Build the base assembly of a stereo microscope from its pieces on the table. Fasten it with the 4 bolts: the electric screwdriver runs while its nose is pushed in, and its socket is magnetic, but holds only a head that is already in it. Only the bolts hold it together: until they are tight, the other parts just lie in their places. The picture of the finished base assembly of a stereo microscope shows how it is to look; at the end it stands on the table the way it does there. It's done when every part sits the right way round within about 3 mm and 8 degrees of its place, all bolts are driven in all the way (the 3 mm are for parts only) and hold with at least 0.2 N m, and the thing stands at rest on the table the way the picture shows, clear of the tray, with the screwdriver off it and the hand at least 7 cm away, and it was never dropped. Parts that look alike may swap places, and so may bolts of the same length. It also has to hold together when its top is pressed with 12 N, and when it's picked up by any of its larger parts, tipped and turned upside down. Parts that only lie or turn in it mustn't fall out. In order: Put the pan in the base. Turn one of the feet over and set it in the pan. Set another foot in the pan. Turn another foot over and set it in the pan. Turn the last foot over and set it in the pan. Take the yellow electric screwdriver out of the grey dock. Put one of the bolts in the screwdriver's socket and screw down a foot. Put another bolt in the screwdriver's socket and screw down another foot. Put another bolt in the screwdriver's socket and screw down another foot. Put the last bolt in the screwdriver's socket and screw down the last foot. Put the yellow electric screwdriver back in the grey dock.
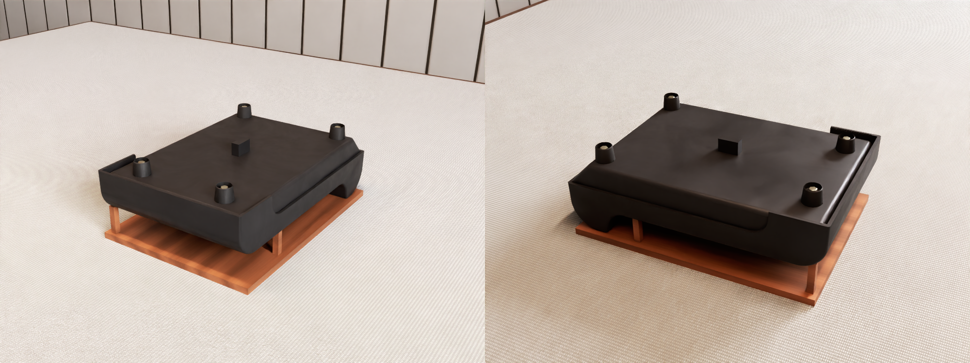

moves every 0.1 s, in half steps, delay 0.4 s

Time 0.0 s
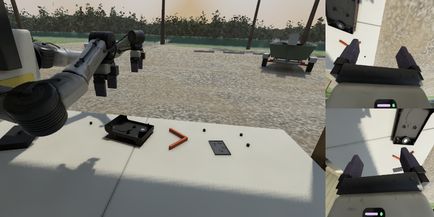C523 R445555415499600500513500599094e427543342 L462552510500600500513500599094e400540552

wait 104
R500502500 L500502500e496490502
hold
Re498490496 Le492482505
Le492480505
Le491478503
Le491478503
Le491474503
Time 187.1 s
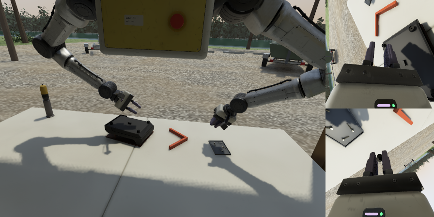C523 R563603446457579543415448510015e634520380 L472592454586550490449581470026e368516463

R409472512503482547500 L550486497516502468500
R421474511503482540500 L540492497509502482500
R420476505502480537500e486510613 L529496495505500489500
R415476506500476540500 L521498497
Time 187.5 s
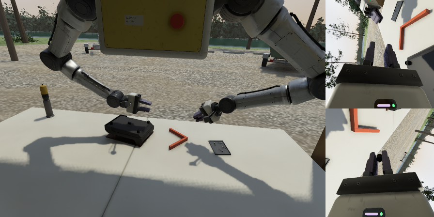C523 R541597448431557544441420512015e629529382 L487586453598513488486599493026e375529459

R407476506500474543500 L514500497500500500500
R411476509501474539500
R423478505500476533500 L502500501
R446486503499482523500 L501500498
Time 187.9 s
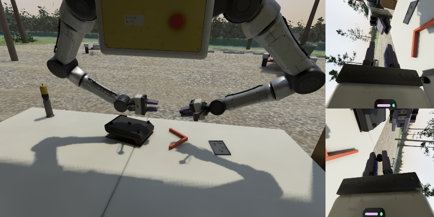C523 R522591450411531534468405504015e628532406 L495585452599499487501600500026e382538458

R468492501500488514500
R487496501
hold
R500500500
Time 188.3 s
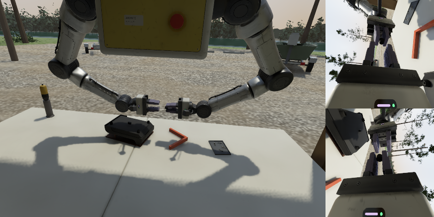C523 R504586452402504517496400501015e617537429 L497585452599500487500600500026e384539458

hold
hold
hold
hold
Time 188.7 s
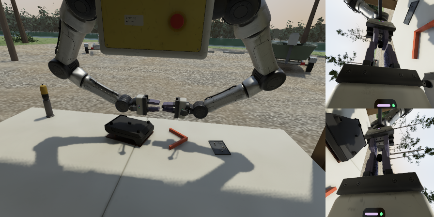C523 R501585452401500514500400500015e613538434 L497585452599500487500600500026e384539458

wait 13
R500500500499500502500
hold
hold
hold
hold
hold
hold
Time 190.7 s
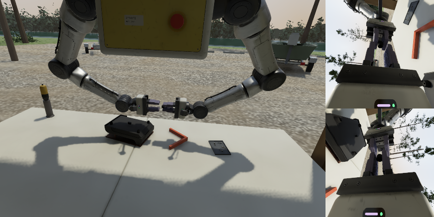C523 R501585452401500514501400501015e613538434 L497585452599500487500600500026e384539458

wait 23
L503500499
L507500500
L513502499
L516502498
L516502498
L513500499
L510498499
hold
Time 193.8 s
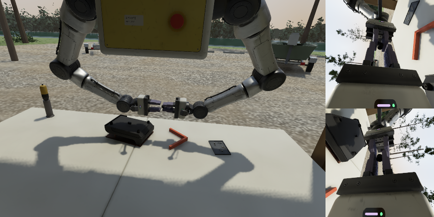C523 R501585452401500514501400501015e613538434 L499585452599500487500600500026e385539458

L500500500
L500500500500502500474
hold
hold
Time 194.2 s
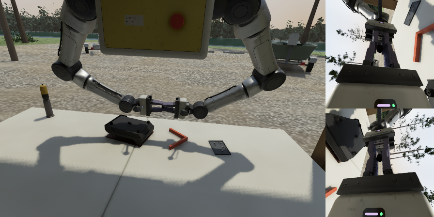C523 R501585452401500514501400501015e613538434 L501585452599500487500600500026e387541458

hold
hold
hold
hold
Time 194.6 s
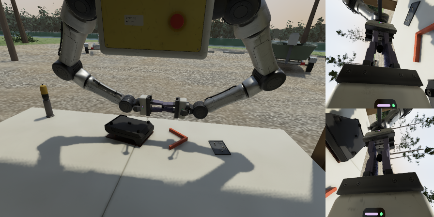C523 R501585452401500514501400501015e613538434 L501585452599500486500600500024e387541459

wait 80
R500500500500500500515
R500500500500500500512
hold
hold
hold
hold
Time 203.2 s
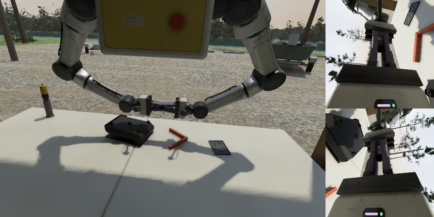C523 R501585452401499514501400501015e613538434 L501585452599500486500600500014e387541459

R503500499 L497500501
R508500498 L493502500
R521498497 L483504503498498506500
R539492495 L468506508495498518500
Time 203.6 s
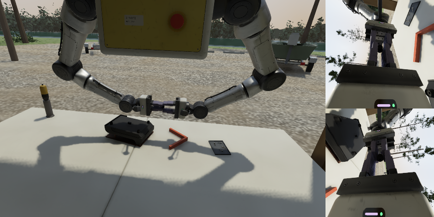C523 R501585452401500514501400501027e613538434 L501585452599500486500600500014e387541459

R558482492 L452510514491498532500
R572470492 L441516521488498544500
R578462491 L433520526485494552500
R576460490 L431520529484492557500
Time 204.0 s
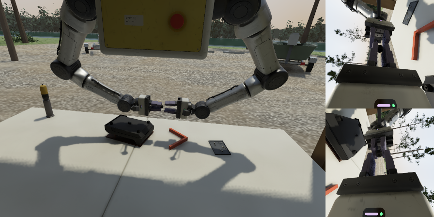C523 R505585451401500514501400501027e614537433 L499585452599503487496600499014e385540458

R563464491 L428522530485490560500
R542472494 L427522531487488561500
R523484498 L424524532488484562500
R508494498 L424526532491482561500
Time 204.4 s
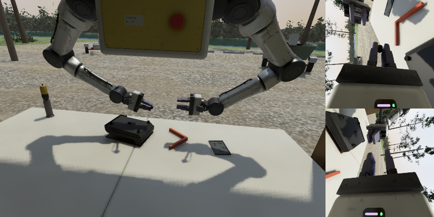C523 R521578449401500514500400501027e625526429 L485589457593536489463592488014e377527463

L424526532492480559500e506454530
L424524532494478561500e503474517
L426526533497478560500e496500495
L428528530498478558500
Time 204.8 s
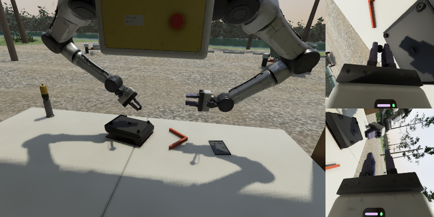C523 R529573448401500514501400501027e632518425 L469594463568573492428565474014e373511472

L435530527499478552500
L450534525503480543500
L465538518503486533500
L483536508502494518500
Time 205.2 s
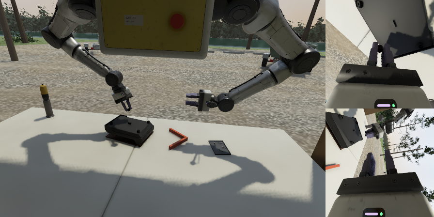C523 R529572448401499514501400501027e632517425 L452600470531595497413527458014e373506474

L493530503502498508500
L497522501
L502512501
hold
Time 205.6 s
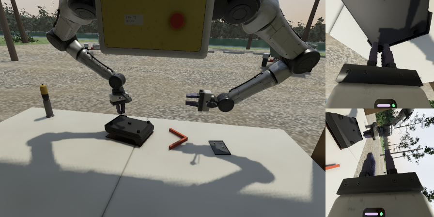C523 R529572448401499514501400501027e632517425 L442607475502600500415502447014e377509476

hold
hold
hold
hold
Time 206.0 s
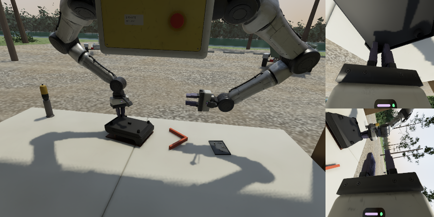C523 R529572448401499514501400501027e632517425 L442611475500600500415500447014e379512477

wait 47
L500502500
hold
L500504500
L497504501501500498500
L497504501
L499504502
L502504501
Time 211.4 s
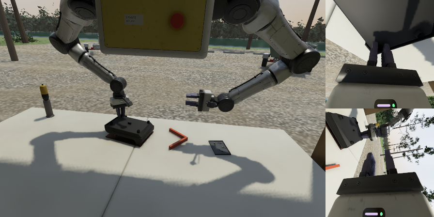C523 R529572448401499514501400501027e632517425 L442611475500600500415500447014e379512477

hold
L500502500
hold
hold
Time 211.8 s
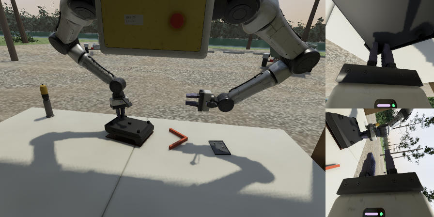C523 R529572448401499514501400501027e632517425 L441612475501600501415501447014e379513476

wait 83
L500500500500500500515
L500500500500500500512
hold
hold
hold
L498496499
